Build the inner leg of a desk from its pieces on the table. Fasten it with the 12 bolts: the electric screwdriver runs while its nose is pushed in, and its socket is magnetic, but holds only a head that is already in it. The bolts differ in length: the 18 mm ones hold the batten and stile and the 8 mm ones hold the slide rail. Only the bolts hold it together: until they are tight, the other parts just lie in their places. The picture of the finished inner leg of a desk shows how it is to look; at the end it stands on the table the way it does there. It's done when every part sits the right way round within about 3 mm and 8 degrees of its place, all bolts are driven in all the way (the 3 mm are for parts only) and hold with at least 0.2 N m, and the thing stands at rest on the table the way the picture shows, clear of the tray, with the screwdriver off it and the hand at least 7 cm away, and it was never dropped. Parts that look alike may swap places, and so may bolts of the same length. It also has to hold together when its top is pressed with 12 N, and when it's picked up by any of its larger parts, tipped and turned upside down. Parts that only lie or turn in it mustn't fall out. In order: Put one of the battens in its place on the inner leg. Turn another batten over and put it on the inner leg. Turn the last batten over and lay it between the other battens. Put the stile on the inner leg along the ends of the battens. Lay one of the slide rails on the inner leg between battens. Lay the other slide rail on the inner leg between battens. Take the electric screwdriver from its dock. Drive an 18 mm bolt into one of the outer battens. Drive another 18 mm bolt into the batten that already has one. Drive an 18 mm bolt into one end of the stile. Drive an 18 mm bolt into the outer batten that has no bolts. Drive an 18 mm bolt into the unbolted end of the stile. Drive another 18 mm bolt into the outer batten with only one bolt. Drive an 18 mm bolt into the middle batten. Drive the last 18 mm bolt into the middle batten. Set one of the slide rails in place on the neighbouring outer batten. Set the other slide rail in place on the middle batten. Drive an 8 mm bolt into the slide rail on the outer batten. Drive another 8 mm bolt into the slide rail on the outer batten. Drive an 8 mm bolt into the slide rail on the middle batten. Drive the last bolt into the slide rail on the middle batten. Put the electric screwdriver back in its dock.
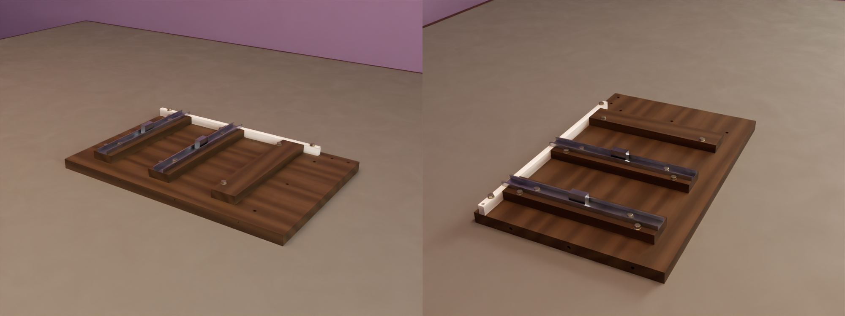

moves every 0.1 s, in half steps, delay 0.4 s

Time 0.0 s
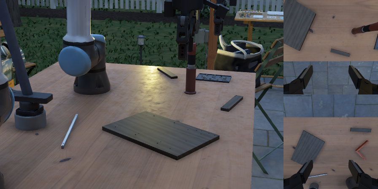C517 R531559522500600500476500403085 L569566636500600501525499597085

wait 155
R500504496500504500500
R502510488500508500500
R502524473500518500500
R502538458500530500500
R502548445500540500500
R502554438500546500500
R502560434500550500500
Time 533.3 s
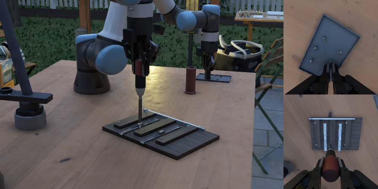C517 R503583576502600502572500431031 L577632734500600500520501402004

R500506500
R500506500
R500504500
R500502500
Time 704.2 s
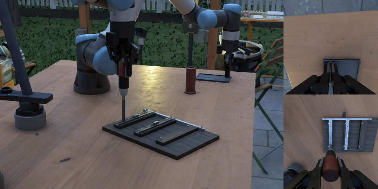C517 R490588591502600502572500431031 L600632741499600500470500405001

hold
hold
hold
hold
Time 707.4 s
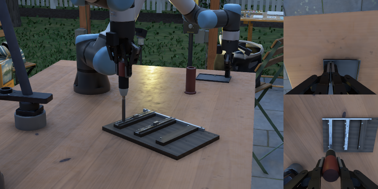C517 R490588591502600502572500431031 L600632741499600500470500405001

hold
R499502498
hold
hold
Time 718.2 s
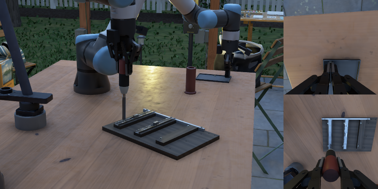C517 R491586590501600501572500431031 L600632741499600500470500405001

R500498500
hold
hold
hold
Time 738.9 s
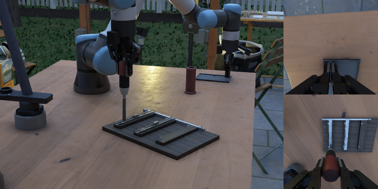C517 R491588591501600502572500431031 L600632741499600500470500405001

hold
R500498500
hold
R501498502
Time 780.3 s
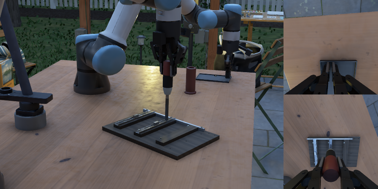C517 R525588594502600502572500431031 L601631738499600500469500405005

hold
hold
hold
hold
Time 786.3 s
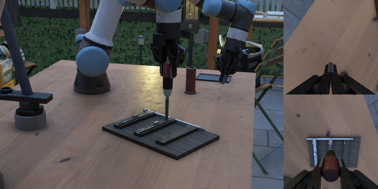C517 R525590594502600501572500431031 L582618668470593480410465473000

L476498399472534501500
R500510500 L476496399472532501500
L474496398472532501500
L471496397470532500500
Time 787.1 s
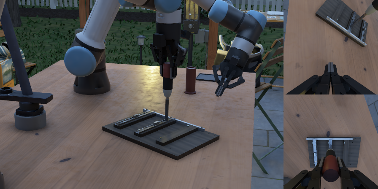C517 R525590594502600501572500431031 L570616624453582468413465535000

L474500398467526499500
L475500400466526497500
L476506413471522497500
L476512428477516497500
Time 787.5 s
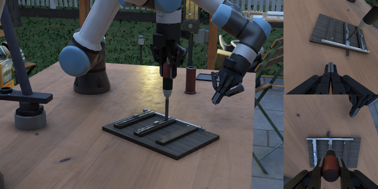C517 R525590594502600501573500431031 L564615603446575462425476561000

R500502500 L476522449484508498500
R500496500 L477532466
R500496500 L478538479498500501500
R499500498 L480536483
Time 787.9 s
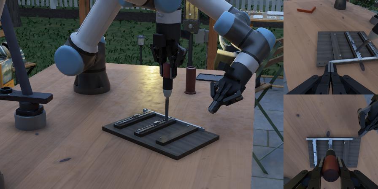C517 R525590594502600501572500431031 L559616582439567458438493578000

L486530488
R500500500 L491526493
L495520498
L497514499
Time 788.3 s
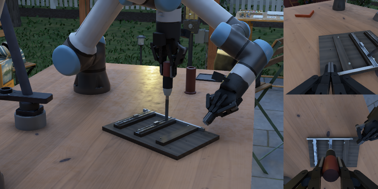C517 R525589594502600501572500431031 L553622573437564456442499581000

L500506500
L501504502
hold
hold
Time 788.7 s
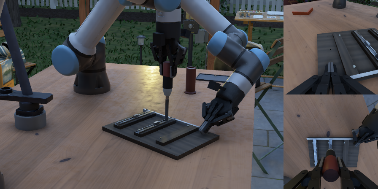C517 R524589594502600502572500431031 L551628571437564456442499581000

hold
hold
hold
hold
hold
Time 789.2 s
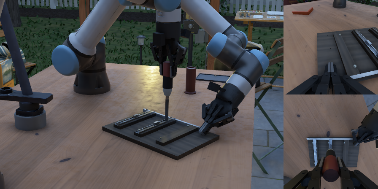C517 R524589594502600502572500431031 L551628571438564455442500581000

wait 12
R500498500
R500492500
R500486500
R500474500
R500466500
R499468498 L501500502
R500476500 L501494502
R500486500 L500488500
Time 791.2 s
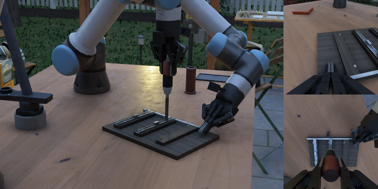C517 R524587594502600502572500431031 L551628571438564455442500581000

L500484500
R500498500 L500500500
R500500500
hold
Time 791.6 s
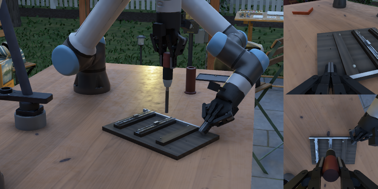C517 R524582594502600501572500431031 L551627571438564456442499581000

hold
hold
hold
hold
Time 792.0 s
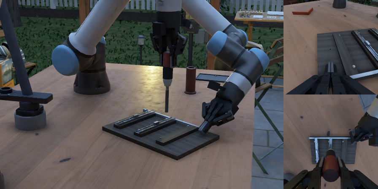C517 R524581594502600501572500431031 L551627571438564456442499581000

hold
R501496502
L500496500
L501490502
L501490502
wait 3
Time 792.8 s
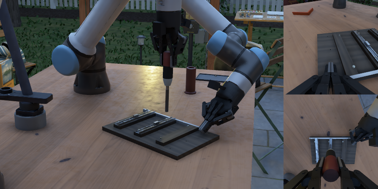C517 R524581594502600501572500431031 L551626571438564456442499581000

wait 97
L500498500
R500496500 L501494502
R500492500 L507486506
R500488500 L511474511
R499488498 L514464522504498500514
R499490498 L517464539509494501507
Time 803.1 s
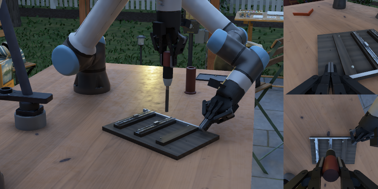C517 R524581594502600501572500431031 L551625571438564456442499581000

R500492500 L518472558513488501500
L516486578520484502500
L515496591525482502500
L514502598525480502500
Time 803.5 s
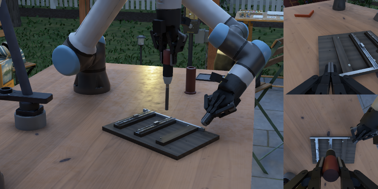C517 R524579594502600501572500431031 L553620574438565456441498581000

L514502598526480500500
L516502598526480500500
L520502598526478500500
L522502602526476500500
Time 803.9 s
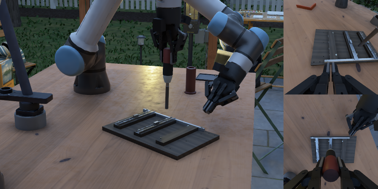C517 R524578594502600502572500431031 L557617590442570458432487573004

L521498600525478498500
L521498600523478499500
L519500596523476499500
L518502599523474497500
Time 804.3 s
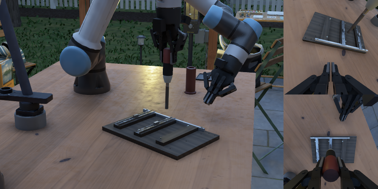C517 R524578594502600502572500431031 L560617612448577463422475557004

L517502600523476497500
L517502600523476497500
L515500602523474497500
L516500598520474496500
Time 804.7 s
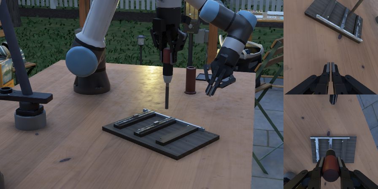C517 R524578594502600502572500431031 L564617633455583468413467536004

L516500598520474496500
L517500600522472495500
L517502600519472494500
L519500601519474494500
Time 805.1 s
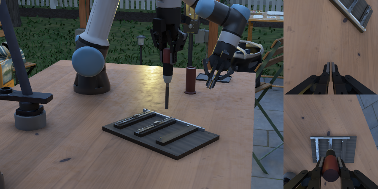C517 R524578594502600502572500431031 L568617655463589473407465513004

L518500599517474495500
L518500599517472493500
L517502600517470493500
L518504597517472493500
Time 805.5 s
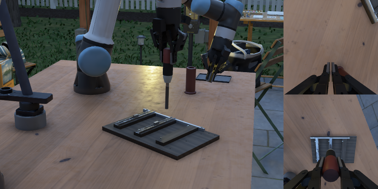C517 R524578594502600502572500431031 L571617677471593479406468489004

L520504598516472491500
L521500600516470491500
L521498600513470490500
L518500599513470490500
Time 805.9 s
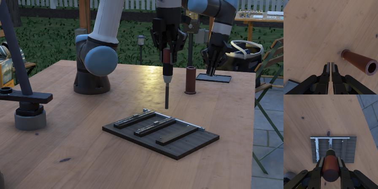C517 R524578594502600502572500431031 L574617699479597485410475465004

L516500598513472490500
L517500595511472491500
L516506589511474489500
L514516572509478490500
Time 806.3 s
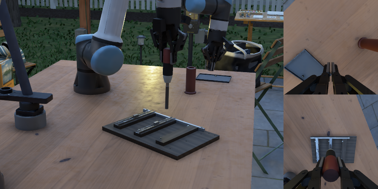C517 R524578594502600502572500431031 L578618720488599491419485444004

L509524553506484493500
L504528531505490496500
L502526514
L502518504
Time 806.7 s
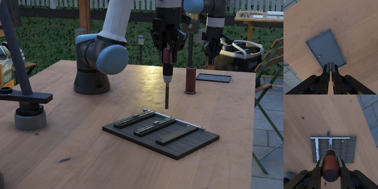C517 R524578594502600502572500431031 L582618741496600497432495427004

L502510499
hold
L500500500
hold
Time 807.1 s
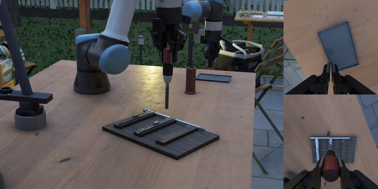C517 R524578594502600501572500431031 L583623749499600500438500421004

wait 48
L502502499501498502500
L503506497505498507500
L507510495511500515500
L509514492518500523500
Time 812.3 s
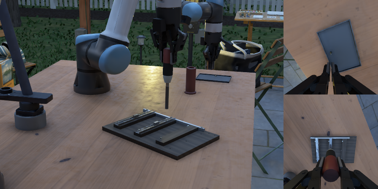C517 R524578594502600501572500431031 L583625749500600500438500421004

L511518491519500524500
L509516492515502520500
L506514493512502512500
L503512497
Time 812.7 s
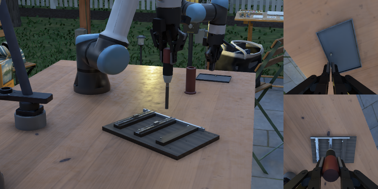C517 R524578594502600501572500431031 L584626749492599506439500421004

L499512498501500502500
hold
L503504497
L507502495
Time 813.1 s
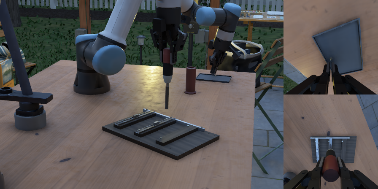C517 R524578594502600501572500431031 L586630747480597516438500421004

L508500494
L508500494
L508500494
L508500492
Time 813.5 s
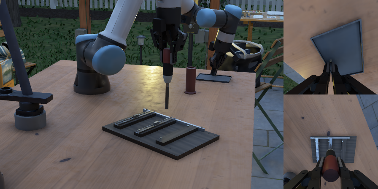C517 R524578594502600501572500431031 L586631747479596516438500421004

L508500492
L508500494
L508500494
L507500495
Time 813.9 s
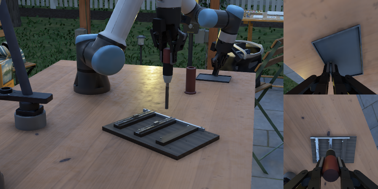C517 R524578594502600501572500431031 L588631745479596516438500421003

L506500498
hold
hold
hold
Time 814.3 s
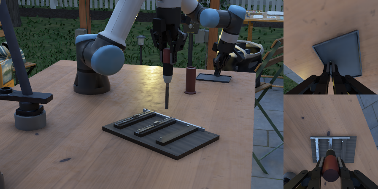C517 R524578594502600501572500431031 L590631744479596516438500421004

hold
hold
hold
hold
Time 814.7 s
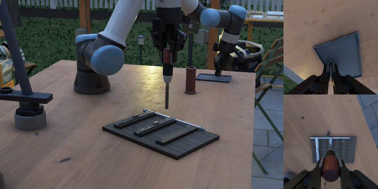C517 R524578594502600501572500431031 L590631744479596516438500421004

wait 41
L502500499
L503500497
L507500495499496498500
L508500492498492494500
L509502492493484490500
L509500492488474483500
L509500492487468480500
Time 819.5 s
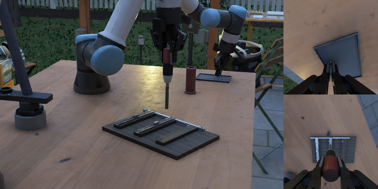C517 R524578594502600501572500431031 L591631743479597516438500421004

L511500491488466477500
L513502490490472481500
L517502493494480485500
L521502493496488491500
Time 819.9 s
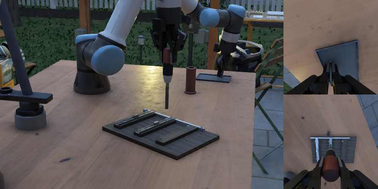C517 R524579594502600501572500431031 L592631742485598509448500414004

L525502492
L521500493
L514502496
L508500499
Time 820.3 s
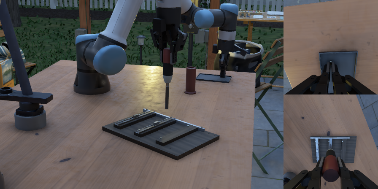C517 R524578594502600501572500431031 L596631740498600501467500406003

L506500498
hold
hold
hold
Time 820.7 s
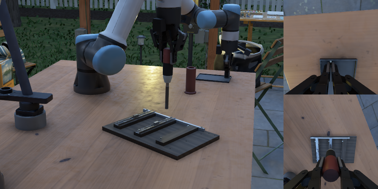C517 R524578594502600501572500431031 L600632739500600500469500405004

L502498499499500498496
hold
hold
hold
hold
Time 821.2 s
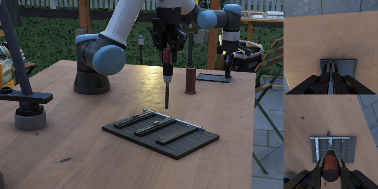C517 R524578594502600501572500431031 L600632738499600500469500405002

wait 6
L500500500
hold
hold
L500498500
L498498501
